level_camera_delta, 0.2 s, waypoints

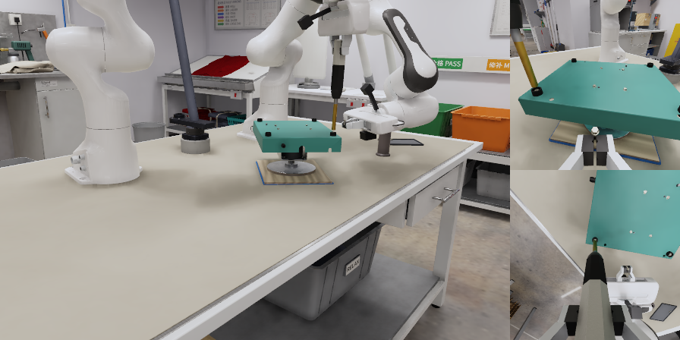R 210 0 1083, 5 100 1, -28 1 96, 28. L 270 208 1199, -95 14 -28, -28 0 96, 2. Camera 345, 0 28 96, 100 -2 0

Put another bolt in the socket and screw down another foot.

R500497500500500500472 L500500500500500500502
